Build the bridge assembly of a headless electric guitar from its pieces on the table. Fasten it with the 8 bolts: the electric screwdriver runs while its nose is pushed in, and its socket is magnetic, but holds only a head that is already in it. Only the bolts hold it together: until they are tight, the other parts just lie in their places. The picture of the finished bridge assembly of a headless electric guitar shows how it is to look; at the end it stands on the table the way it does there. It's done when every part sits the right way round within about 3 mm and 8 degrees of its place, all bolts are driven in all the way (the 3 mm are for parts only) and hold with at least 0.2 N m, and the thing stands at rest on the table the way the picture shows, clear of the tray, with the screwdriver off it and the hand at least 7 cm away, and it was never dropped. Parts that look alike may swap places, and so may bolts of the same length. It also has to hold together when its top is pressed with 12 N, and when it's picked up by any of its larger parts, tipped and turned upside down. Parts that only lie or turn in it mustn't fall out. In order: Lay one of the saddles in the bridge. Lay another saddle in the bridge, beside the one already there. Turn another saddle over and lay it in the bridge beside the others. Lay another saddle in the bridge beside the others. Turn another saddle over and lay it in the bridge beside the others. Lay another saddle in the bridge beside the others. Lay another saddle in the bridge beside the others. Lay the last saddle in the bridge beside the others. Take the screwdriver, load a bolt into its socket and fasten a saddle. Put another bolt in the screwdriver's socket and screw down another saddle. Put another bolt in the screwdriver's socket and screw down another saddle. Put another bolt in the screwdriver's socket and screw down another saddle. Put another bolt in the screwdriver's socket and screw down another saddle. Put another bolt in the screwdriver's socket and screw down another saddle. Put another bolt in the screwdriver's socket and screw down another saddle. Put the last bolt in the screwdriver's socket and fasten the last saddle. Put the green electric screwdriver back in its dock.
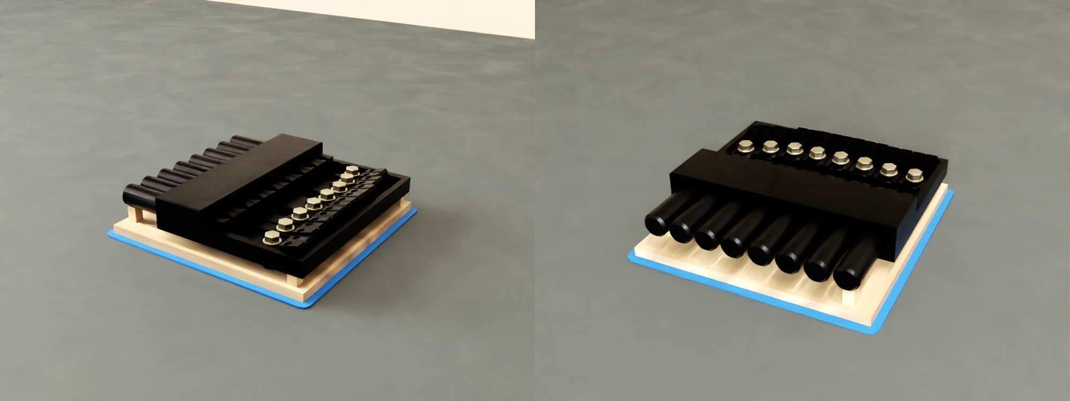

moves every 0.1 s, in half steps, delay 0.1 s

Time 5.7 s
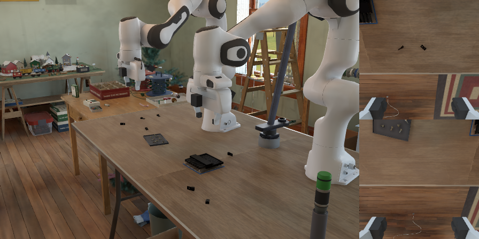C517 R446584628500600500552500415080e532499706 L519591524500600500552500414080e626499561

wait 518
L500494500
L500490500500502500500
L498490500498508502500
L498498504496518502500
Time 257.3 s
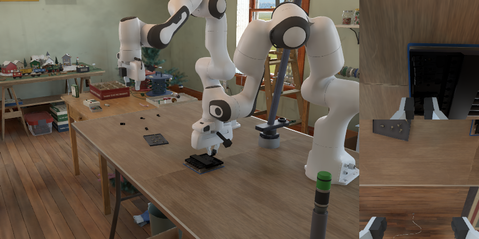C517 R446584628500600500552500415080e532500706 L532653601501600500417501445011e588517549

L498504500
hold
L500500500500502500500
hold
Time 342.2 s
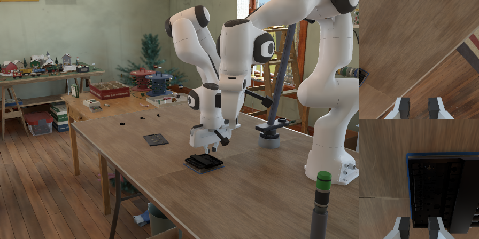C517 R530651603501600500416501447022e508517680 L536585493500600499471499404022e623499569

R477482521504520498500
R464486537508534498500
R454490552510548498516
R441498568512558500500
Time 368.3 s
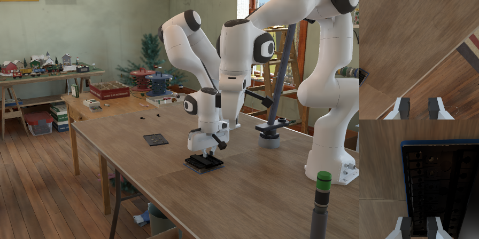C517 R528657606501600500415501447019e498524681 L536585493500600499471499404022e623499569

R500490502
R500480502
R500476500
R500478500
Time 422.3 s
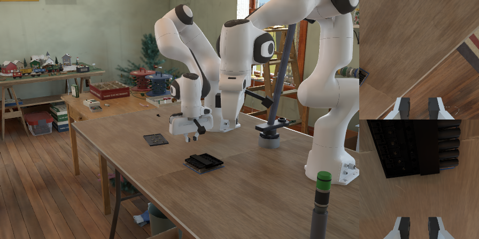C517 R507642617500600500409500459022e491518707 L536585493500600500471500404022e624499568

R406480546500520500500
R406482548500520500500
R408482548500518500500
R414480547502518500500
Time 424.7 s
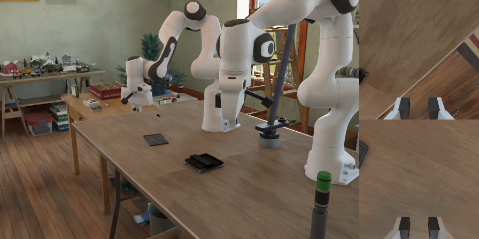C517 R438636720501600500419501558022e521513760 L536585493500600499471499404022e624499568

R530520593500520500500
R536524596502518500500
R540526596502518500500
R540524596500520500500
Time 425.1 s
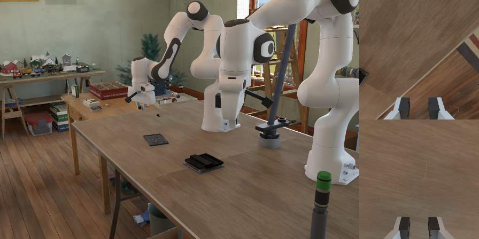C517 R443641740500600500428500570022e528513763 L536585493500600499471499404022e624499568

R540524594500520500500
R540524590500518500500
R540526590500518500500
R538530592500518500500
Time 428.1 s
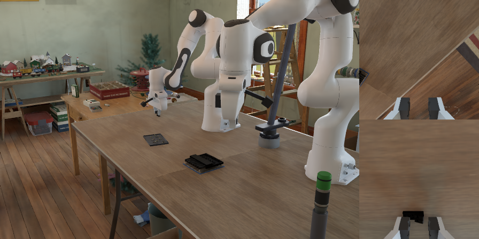C517 R462660782500600500451500587022e536523777 L536585493500600499471499404022e624499568

R500504502
hold
hold
R500500500500500500485
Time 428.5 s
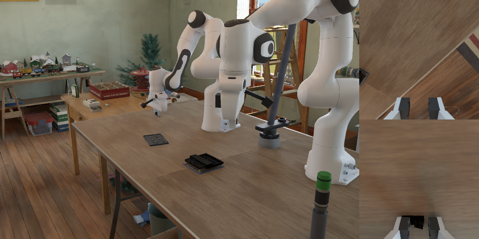C517 R462662782500600500451500587022e536524778 L536585493500600499471499404022e624499568

hold
hold
hold
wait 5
Re448472462
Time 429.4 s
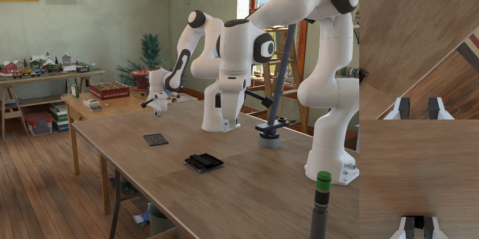C517 R462662782500600500451500587011e536524778 L536585493500600499471499404022e624499568

hold
hold
R502502502 L500498500
hold
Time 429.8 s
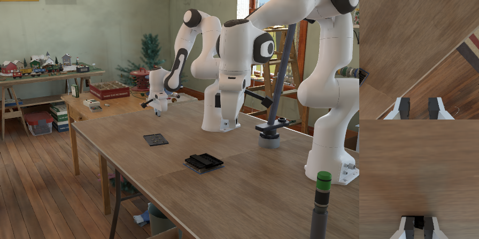C517 R462662782500600499451500587011e530521773 L536585493500600499471499404022e624499569

R500500500
L500500500
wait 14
R500498500
R500492500
R496486494500502500500
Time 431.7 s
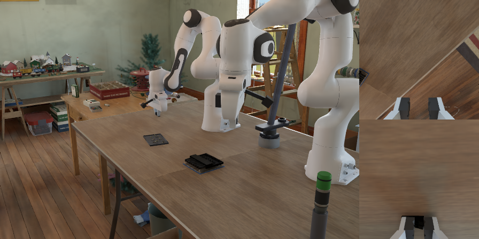C517 R462662782500600500451500587011e529521773 L536585493500600499471499404022e624499569

R491482482500504500500
R484482461500508500500
R476484445502510500500
R467488425500512500500
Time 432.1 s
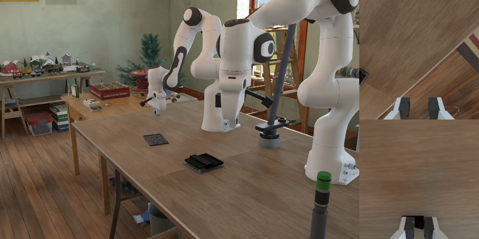C517 R460658778500600500454500589011e529518770 L536585493500600499471499404022e624499569

R458492410500514500500
R452494400500516500500
R450492396500516500500
R448492400500516500500e459502478
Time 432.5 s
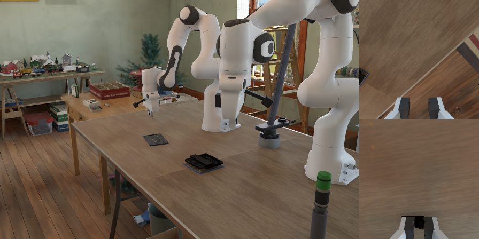C517 R452656760500600500464500593011e521516764 L536585493500600499471499404022e624499569

R448492402498516500500
R452494404498518500500
R456496406500518500500
R466502407500518500500
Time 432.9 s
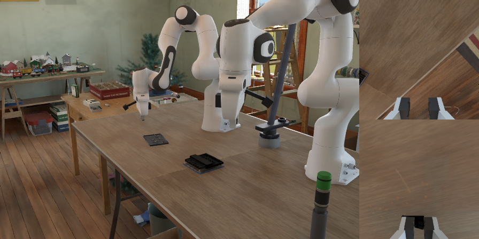C517 R441655739500600500477500597011e511516759 L536585493500600499471499404022e624499569

R480502403500518500500
R500500400500520500500
R520494401500522502500
R532494401500524502500
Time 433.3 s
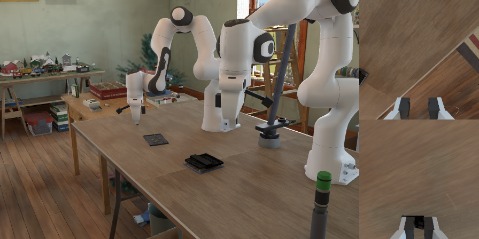C517 R437655719501600500491500600011e503517751 L536585493500600499471499404022e624499569

R534496399498524500500
R534498397498524498500e486494457
R534496397500524500500
R538496397500524500500
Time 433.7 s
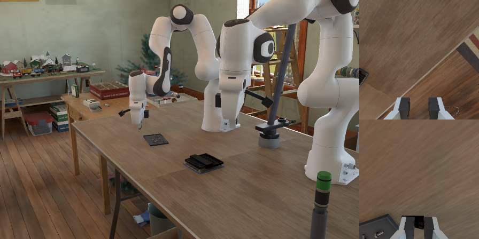C517 R444654698500600500510500599011e500514741 L536585493500600499471499404022e624499569

R542496400500524500500
R540498400500524500500
R538500395500522500500e484506455
R534498395498524500500
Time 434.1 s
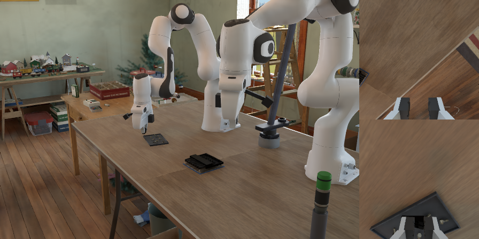C517 R452653676500600501529499596011e498513729 L536585493500600499471499404022e624499569

R532494397498524500500
R536492401500524500500
R544496404500524500500
R554496410498522500500
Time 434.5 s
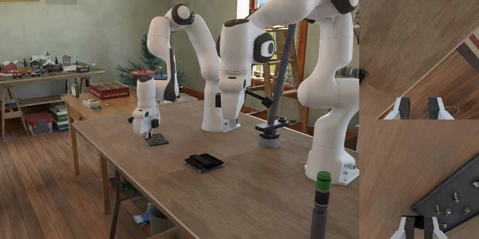C517 R459652655500600501546499589011e495515719 L536585493500600499471499404022e624499569

R559494418498520500500
R569494431500520500500
R582498441500518500500
R592500450500518500500e518494461
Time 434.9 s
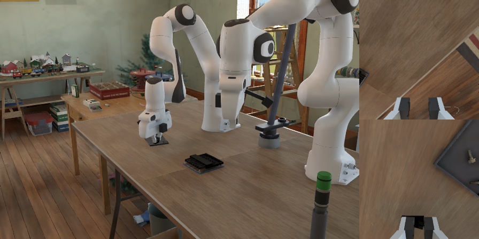C517 R472651637500600500560500580011e496515709 L536585493500600499471499404022e624499569

R596498454500518500500
R596498454500516500500
R594500452500516500500
R594500452500516500500
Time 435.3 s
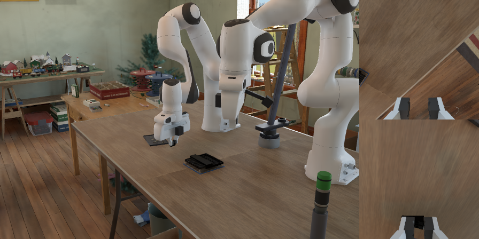C517 R492651627500600500570500571011e501513700 L536585493500600499471499404022e624499568

R596494452500516498500
R594494454500516498500
R588500458500514500500
R573508467500512500500
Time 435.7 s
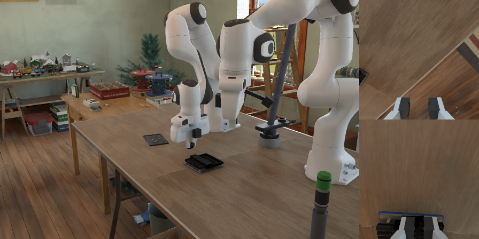C517 R511650617501600501579499561011e506513691 L536585493500600499471499404022e624499569

R551512476498508500500
R529514485498506500500
R512514494
R502510500
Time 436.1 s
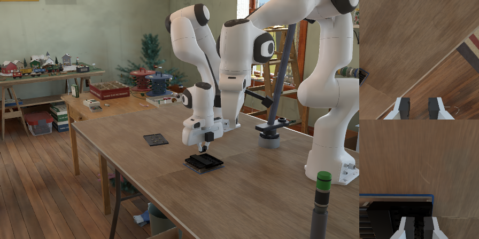C517 R523653611500600500583500555011e508515684 L536585493500600499471499404022e624499569

hold
hold
hold
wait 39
R498500502500500502500
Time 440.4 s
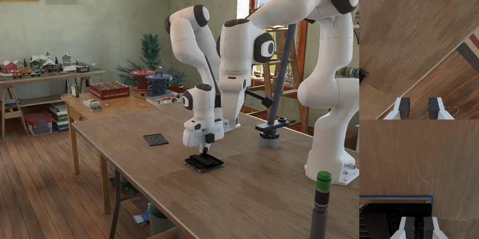C517 R523654611500600500583500555011e507516683 L536585493500600499471499404022e624499569

hold
R498502502500500502500
R500506500
R500506500500502500500
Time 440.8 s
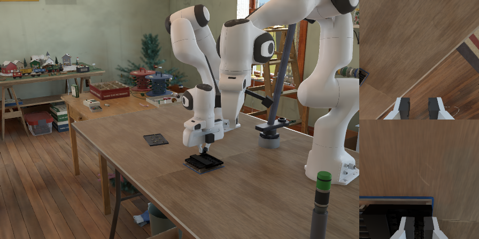C517 R523654612499600500583501555011e508516683 L536585493500600499471499404022e624499569

R500504500
R500504498500504500500
R502504496
R502504498
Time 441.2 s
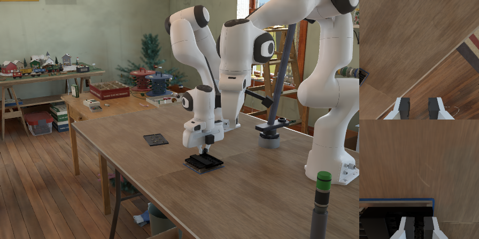C517 R523655611499600500585501553011e507517682 L536585493500600499471499404022e624499569

R500504500
R500506502500498500500
hold
R500504500
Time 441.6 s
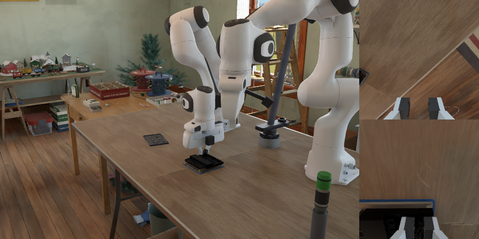C517 R523656611499600500584501554011e507517681 L536585493500600499471499404022e624499569

hold
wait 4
Re522494489
hold
hold
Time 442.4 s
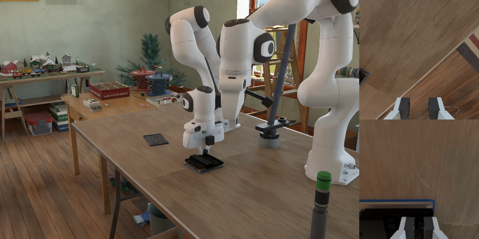C517 R523656611499600500584500554011e509517680 L536585493500600499471499404022e624499569

hold
R498498502
R498492502500498500500
R500488500
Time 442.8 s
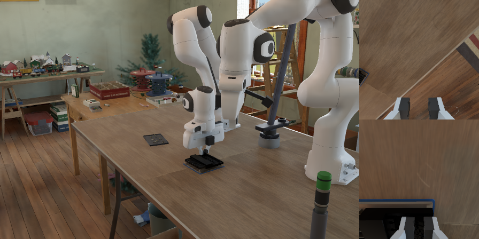C517 R523656611499600500584501554011e510516680 L536585493500600499471499404022e624499568

R500488500
hold
hold
R500500500
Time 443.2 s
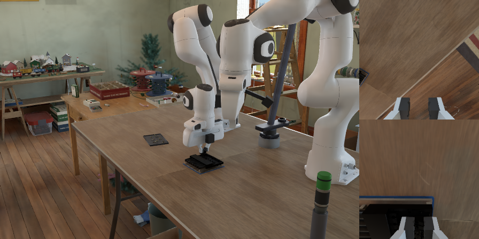C517 R523654611499600500584501555011e511515681 L536585493500600499471499404022e624499568

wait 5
R500502500
hold
R500504500
R500506500
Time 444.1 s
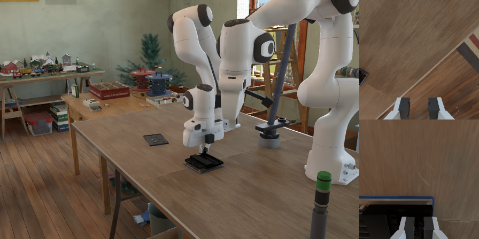C517 R523654611499600500584501555011e511515681 L536585493500600499471499404022e624499569

R500506500500502500500
R502504498500504500500
R502504498
R500506498
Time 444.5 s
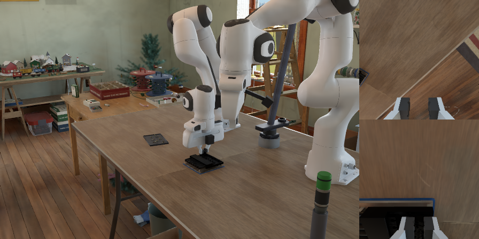C517 R523655611499600500585501553011e510516680 L536585493500600499471499404022e624499569

R498504500
R500502502500498500500
R500502502
R500504500
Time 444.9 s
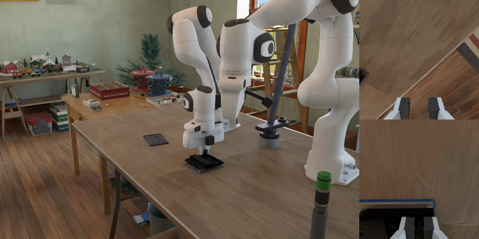C517 R523656611499600500584501554011e510516680 L536585493500600499471499404022e624499569

hold
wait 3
Re516496491
hold
hold
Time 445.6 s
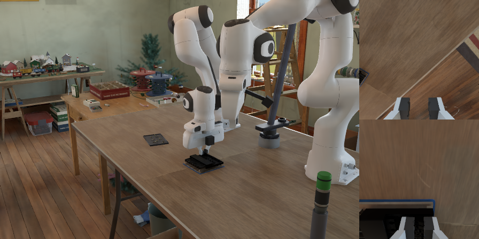C517 R523656611499600500584501554011e511516679 L536585493500600499471499404022e624499569

hold
R500500502
R500494502500498500500
R502488500
R502486498
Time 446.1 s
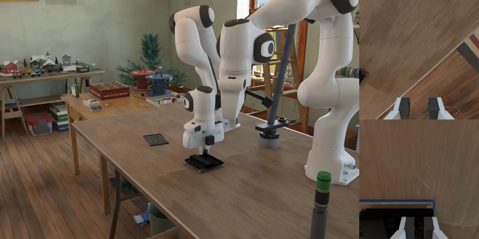C517 R523656611499600500584501554011e512515679 L536585493500600499471499404022e624499569

hold
R498498500
hold
hold
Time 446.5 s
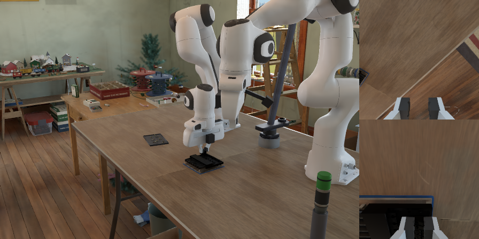C517 R523654611499600500584501555011e513514680 L536585493500600499471499404022e624499568

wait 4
R500500502
hold
R500500502
R500502502
R500504500
R500506500
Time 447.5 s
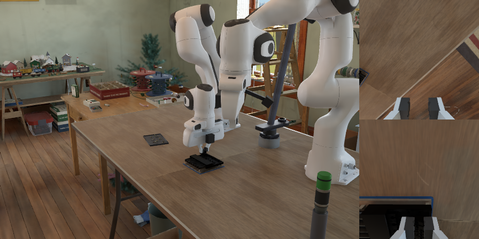C517 R523654612499600500584501555011e513514680 L536585493500600499471499404022e624499569

R500506500500502500500
R500504498500504500500
R502504498500504500500
R502504498
